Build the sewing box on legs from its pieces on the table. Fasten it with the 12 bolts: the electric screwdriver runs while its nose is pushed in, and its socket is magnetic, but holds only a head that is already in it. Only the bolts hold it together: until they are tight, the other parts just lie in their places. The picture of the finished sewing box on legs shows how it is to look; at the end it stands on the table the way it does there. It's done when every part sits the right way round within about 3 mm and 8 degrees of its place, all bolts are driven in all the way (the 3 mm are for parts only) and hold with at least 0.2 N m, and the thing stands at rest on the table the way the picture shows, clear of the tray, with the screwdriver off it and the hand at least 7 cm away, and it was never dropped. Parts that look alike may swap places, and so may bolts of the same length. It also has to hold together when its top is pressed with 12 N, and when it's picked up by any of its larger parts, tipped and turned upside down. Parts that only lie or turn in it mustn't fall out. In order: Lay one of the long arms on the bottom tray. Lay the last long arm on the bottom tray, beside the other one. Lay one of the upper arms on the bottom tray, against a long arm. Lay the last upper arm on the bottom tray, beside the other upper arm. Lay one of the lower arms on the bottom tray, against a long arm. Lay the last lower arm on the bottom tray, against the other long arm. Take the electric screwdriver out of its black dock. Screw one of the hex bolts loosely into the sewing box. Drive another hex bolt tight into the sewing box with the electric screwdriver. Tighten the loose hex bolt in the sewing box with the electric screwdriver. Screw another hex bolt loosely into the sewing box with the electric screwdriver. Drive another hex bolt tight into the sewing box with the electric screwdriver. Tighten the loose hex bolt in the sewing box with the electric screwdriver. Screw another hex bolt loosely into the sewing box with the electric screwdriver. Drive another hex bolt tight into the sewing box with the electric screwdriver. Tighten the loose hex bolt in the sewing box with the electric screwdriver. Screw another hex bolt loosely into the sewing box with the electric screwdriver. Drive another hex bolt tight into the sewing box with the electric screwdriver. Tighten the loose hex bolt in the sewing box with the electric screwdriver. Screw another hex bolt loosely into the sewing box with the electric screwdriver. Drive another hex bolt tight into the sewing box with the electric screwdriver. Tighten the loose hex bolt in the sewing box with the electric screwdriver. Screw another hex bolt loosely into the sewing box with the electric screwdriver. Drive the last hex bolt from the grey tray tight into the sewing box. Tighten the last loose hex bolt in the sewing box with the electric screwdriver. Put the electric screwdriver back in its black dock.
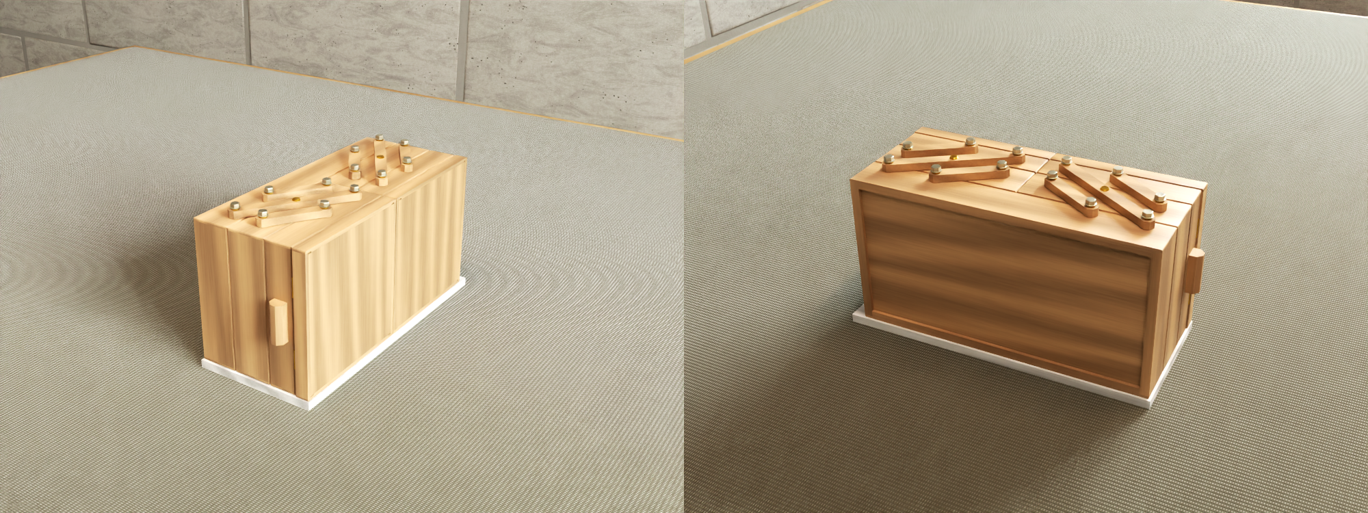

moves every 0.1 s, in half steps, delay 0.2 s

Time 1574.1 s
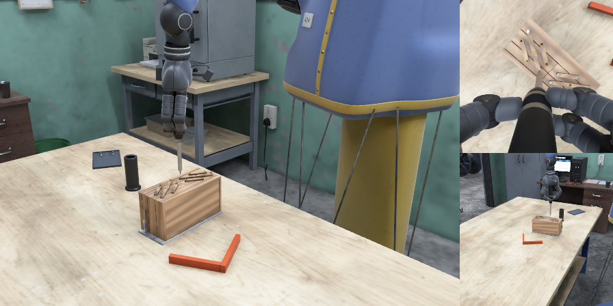C522 R467586510496600505495505400015t500476659i515518659m485511660e435457598

hold
R502496498
hold
hold
hold
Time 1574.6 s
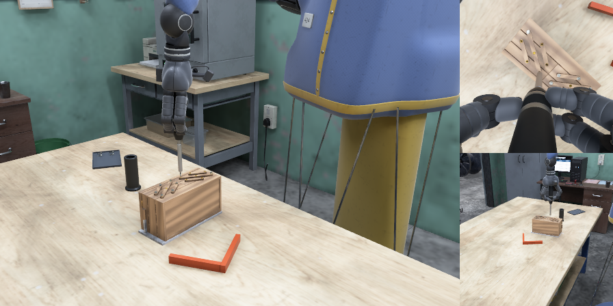C522 R467586510496600505495505400015t500476659i515518659m485511660e435457598

hold
hold
hold
hold
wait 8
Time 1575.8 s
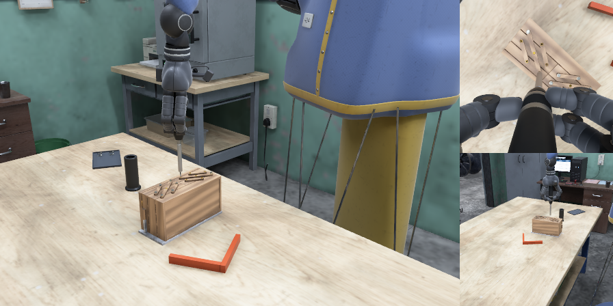C522 R467586510496600505495505400015t500476659i515518659m485511660e435457598

hold
hold
hold
hold
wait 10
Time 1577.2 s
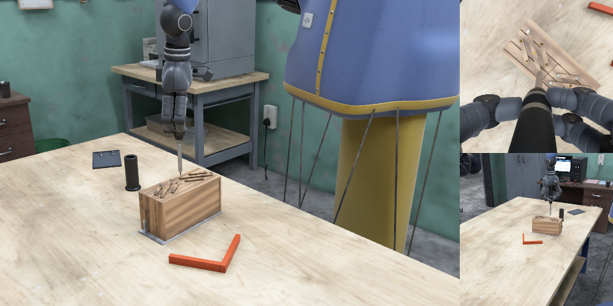C522 R467586510496600505495505400015t500476659i515518659m485511660e435457598

hold
hold
hold
hold
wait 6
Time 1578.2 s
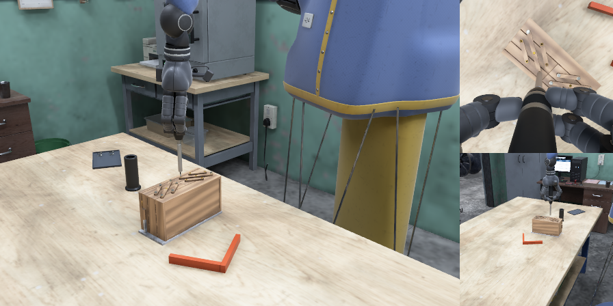C522 R467586510496600505495505400015t500476659i515518659m485511660e435457598

hold
hold
hold
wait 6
Ri500485492
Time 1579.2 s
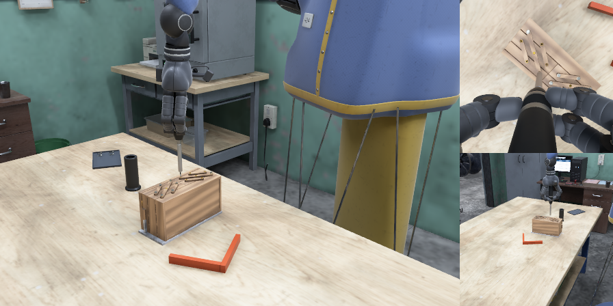C522 R467586510496600505495505400015t500476659i515518659m485511660e435457598

hold
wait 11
R504498500
R504502500
R502504500
